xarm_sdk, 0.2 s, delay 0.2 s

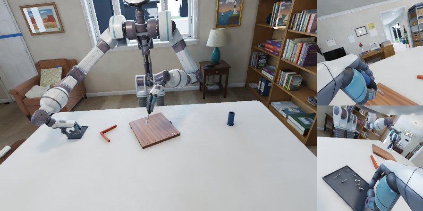R 598 -488 26, -8 12 -99, -24 96 14, 0, tips 24 44 133, 27 72 135, 9 55 93. L 545 60 179, 37 -31 -88, -92 2 -39, 21, tips 22 -36 153, 34 -79 154, 9 -76 154. Base. Camera 1546 199 760, -87 -7 -49, -4 100 -9
right.set_servo_cartesian([597.6, -488.1, 25.8, 172.1, -2.9, -165.8])
right.set_gripper_position(0)
right.move_thumb(23.8, 43.7, 133.3)
right.move_index(27.2, 72.2, 135.0)
right.move_middle(8.8, 54.6, 92.5)
left.set_servo_cartesian([545.1, 59.8, 179.3, -155.9, -15.9, -98.3])
left.set_gripper_position(148)
left.move_thumb(21.7, -36.4, 152.8)
left.move_index(34.5, -79.0, 154.3)
left.move_middle(8.7, -76.1, 153.8)
base.move(0.0, 0.0, 0.0)

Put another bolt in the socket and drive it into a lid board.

right.set_servo_cartesian([600.1, -480.6, 24.7, 172.3, -3.5, -160.4])
right.move_thumb(24.3, 43.2, 133.6)
right.move_index(27.1, 72.1, 135.0)
right.move_middle(8.8, 54.6, 92.6)
left.set_servo_cartesian([544.6, 60.1, 180.0, -155.8, -16.0, -98.4])
left.set_gripper_position(42)
left.move_thumb(25.8, -67.4, 141.9)
left.move_index(30.2, -59.1, 147.2)
left.move_middle(8.3, -65.7, 149.1)
